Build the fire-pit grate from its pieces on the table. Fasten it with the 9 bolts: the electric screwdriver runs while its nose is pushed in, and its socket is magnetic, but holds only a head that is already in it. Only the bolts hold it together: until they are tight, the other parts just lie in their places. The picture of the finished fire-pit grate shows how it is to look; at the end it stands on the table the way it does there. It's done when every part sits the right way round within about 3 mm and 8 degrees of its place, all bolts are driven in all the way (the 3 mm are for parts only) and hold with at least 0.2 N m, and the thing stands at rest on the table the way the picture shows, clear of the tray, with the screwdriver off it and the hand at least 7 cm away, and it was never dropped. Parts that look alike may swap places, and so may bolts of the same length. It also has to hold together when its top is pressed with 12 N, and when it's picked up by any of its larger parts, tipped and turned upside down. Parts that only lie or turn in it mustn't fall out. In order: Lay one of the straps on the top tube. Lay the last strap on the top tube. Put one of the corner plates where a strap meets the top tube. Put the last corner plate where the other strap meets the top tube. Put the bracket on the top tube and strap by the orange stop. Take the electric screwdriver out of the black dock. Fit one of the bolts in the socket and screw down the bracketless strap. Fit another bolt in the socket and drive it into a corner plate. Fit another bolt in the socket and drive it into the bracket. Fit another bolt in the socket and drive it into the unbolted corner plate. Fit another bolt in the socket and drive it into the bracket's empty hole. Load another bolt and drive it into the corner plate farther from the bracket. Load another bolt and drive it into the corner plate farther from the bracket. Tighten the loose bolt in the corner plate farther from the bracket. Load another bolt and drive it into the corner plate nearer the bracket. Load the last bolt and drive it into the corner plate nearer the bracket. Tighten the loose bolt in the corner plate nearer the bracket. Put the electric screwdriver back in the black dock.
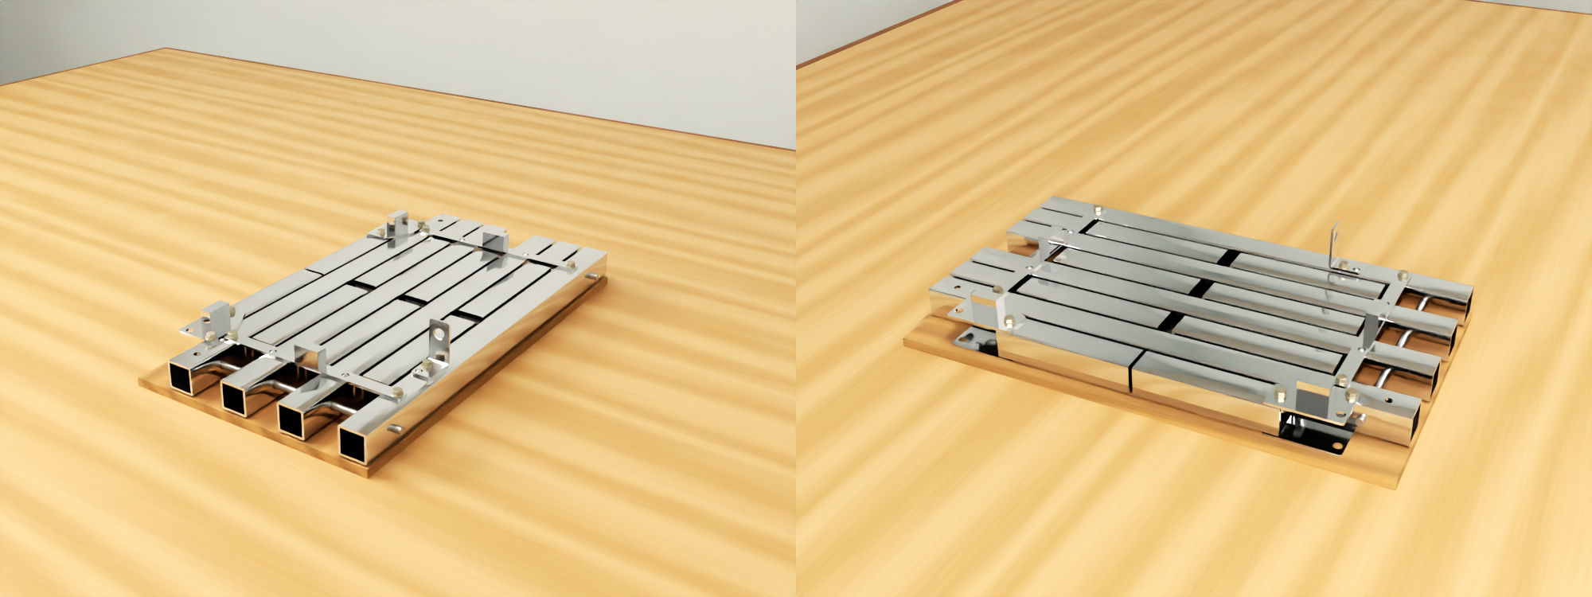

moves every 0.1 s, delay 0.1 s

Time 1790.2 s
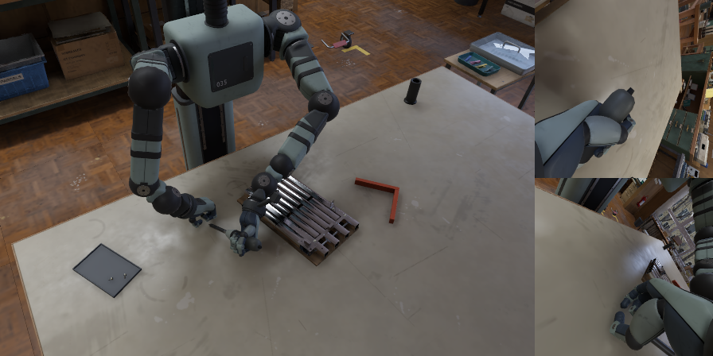C545 R461739437505600496567500574001t514529590i515550592m505536562r492534555e443629440 L484721401437480425479411541000t531445585i516472562m505473561r493476557e546684501

hold
hold
Lm501490485
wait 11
Lr500488489
Lm500490485
hold
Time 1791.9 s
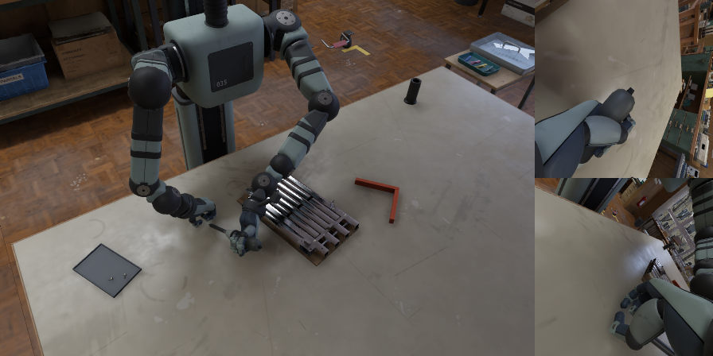C545 R461739437505600496567500574001t514529590i515550592m505536562r492534555e443629440 L484721401437480425479411541000t531445585i516472562m505473561r493476557e546684501

hold
Lt498495497r499488489
hold
hold
Lr498488489
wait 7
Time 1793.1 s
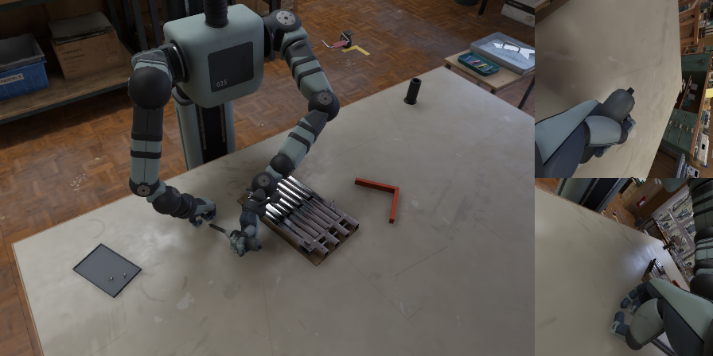C545 R461739437505600496567500574001t514529590i515550592m505536562r492534555e443629440 L484721401437480425479411541000t531445585i516472562m504473561r493476557e546684501

Lm499490485
Lr499488488
hold
hold
Lm500490485
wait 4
Lm501490485r499488489
Lt497494497
hold
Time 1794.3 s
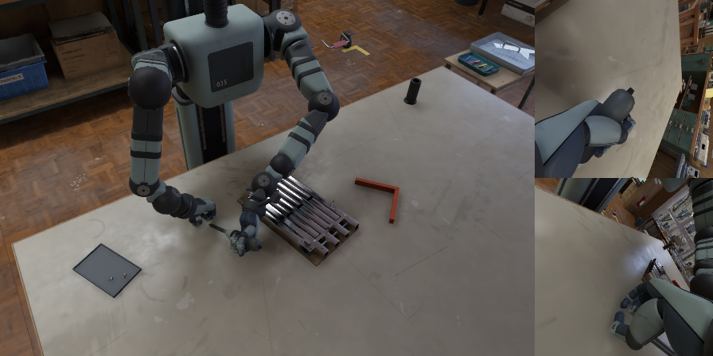C545 R461739437505600496567500574001t514529590i515550592m505536562r492534555e443629440 L484721401437480425479411541000t531445586i516472562m505473561r493476557e546684501

hold
hold
hold
hold
hold
hold
hold
hold
Lt498494496m500490485
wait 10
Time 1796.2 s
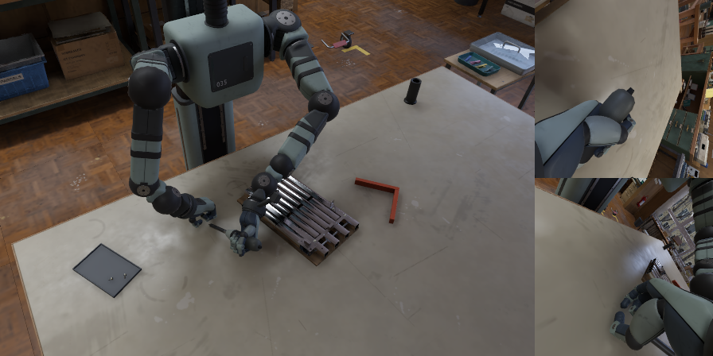C545 R461739437505600496567500574001t514529590i515550592m505536562r492534555e443629440 L484721401437480425479411541000t531445586i516472562m505473561r493476557e546684501

hold
hold
hold
hold
Lm499490485
hold
hold
hold
hold
Lm500490485
hold
hold
Lm501490485r498488489
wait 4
Li502492481r499488489
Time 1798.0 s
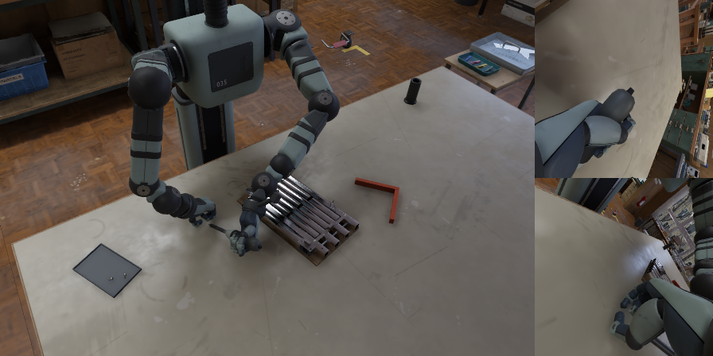C545 R461739437505600496567500574001t514529590i515550592m505536562r492534555e443629440 L484721401437480425479411541000t531445586i516472562m505473561r492476557e546684501

hold
hold
hold
hold
Lm500490485
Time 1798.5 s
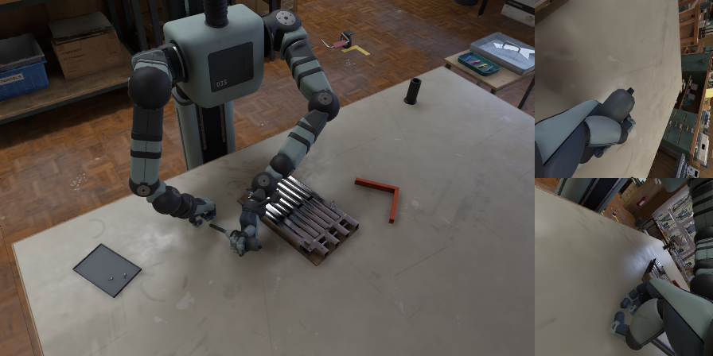C545 R461739437505600496567500574001t514529590i515550592m505536562r492534555e443629440 L484721401437480425479411541000t531445586i516472562m505473561r492476557e546684501

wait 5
Lr499488489
Lt497494497
hold
Li502492482
Lt497494496
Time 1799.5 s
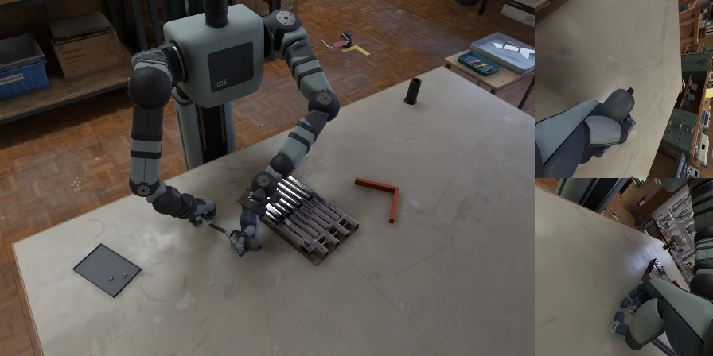C545 R461739437505600496567500574001t514529590i515550592m505536562r492534555e443629440 L484721401437480425479411541000t531445586i516472562m505473561r493476557e546684501

hold
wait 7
Lt498494497
hold
hold
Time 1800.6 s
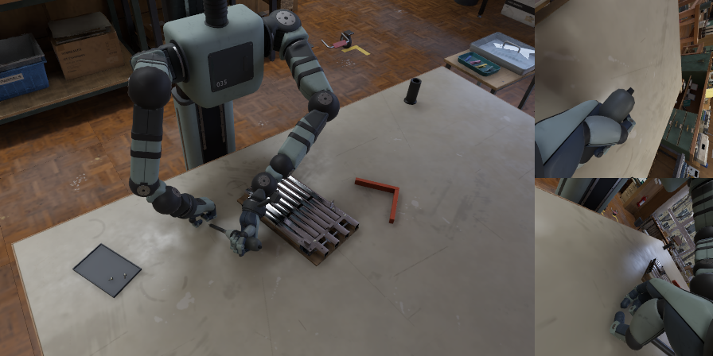C545 R461739437505600496567500574001t514529590i515550592m505536562r492534555e443629440 L484721401437480425479411541000t531445586i516472562m505473561r493476557e546684501

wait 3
Lm499490485
hold
Lr500488488
hold
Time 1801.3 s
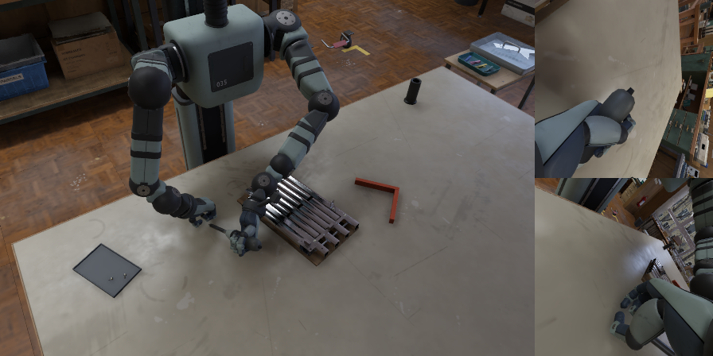C545 R461739437505600496567500574001t514529590i515550592m505536562r492534555e443629440 L484721401437480425479411541000t531445585i516472562m505473561r493476557e546684501

Lt498494496m500490485
hold
Lr499488489
hold
Lt497494496
Lm501490485
Lr498488489
hold
hold
hold
hold
hold
hold
Li501491482
Lm500490485
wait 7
Li502492482
hold
hold
